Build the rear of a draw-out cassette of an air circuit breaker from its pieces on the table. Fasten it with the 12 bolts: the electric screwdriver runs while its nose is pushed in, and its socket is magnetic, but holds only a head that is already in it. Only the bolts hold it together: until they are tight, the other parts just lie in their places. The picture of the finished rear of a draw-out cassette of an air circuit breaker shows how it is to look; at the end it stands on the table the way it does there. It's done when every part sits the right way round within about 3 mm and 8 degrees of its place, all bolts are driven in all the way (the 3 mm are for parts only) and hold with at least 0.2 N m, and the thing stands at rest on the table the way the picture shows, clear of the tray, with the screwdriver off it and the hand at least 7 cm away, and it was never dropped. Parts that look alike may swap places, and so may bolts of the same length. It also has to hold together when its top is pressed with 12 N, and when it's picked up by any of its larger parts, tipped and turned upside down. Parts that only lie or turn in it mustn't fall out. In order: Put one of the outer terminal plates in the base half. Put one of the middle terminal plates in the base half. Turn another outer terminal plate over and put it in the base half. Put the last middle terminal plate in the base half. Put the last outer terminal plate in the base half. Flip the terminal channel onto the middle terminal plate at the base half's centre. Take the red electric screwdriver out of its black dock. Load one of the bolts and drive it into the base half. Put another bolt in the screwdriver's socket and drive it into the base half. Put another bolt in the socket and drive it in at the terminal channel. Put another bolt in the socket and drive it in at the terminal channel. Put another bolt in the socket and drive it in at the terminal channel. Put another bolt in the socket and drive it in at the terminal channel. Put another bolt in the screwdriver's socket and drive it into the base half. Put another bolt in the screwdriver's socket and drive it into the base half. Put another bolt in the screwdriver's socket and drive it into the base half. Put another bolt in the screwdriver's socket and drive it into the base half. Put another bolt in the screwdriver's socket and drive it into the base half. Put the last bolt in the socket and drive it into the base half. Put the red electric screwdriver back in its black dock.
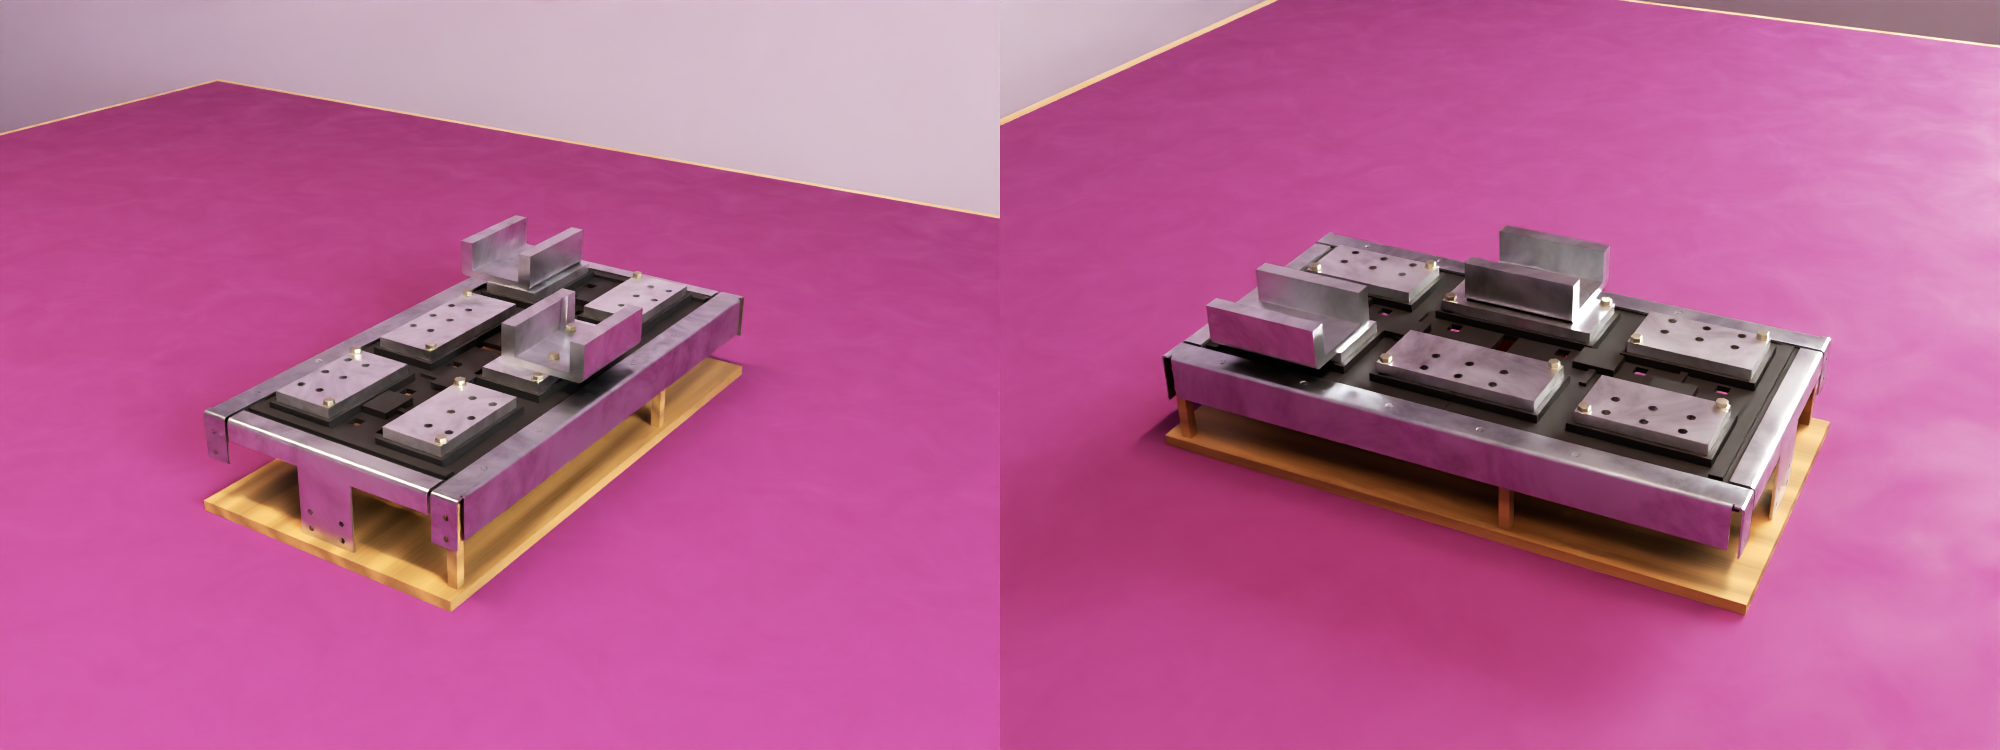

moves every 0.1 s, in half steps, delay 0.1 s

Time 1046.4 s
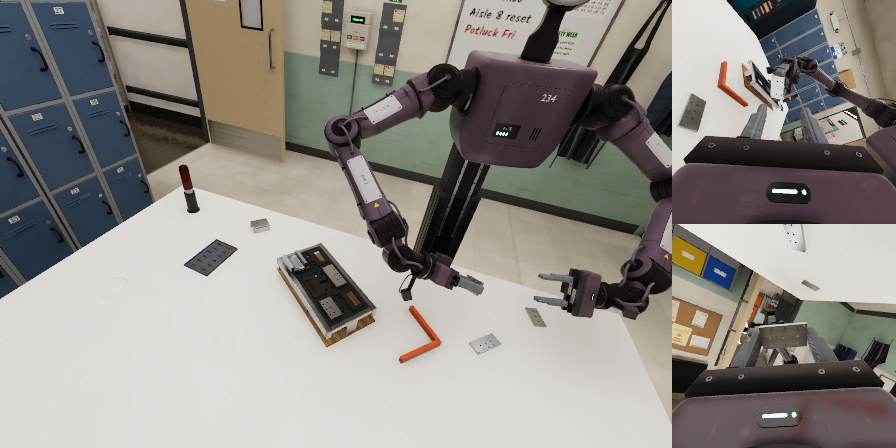C537 R599645383593535493488549587065e511579452 L641639379400500507504413550048e743588432

R404528509501496549500
R404528509501496549500
R402526508501498549500
R401524510501498549500
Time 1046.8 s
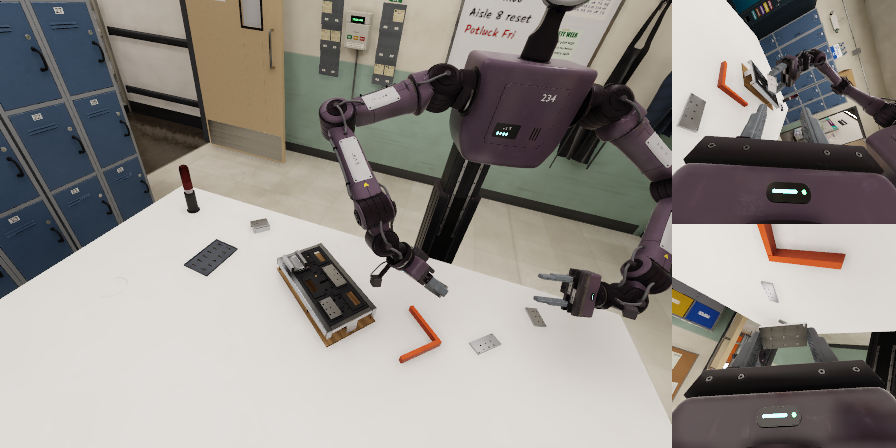C537 R577652385574567495470540586065e507569454 L641639379400500507504413550048e743588432

R401522510502496550500
R400522512502496550500e498480492
R398522510502496550500
R399520509502496550500
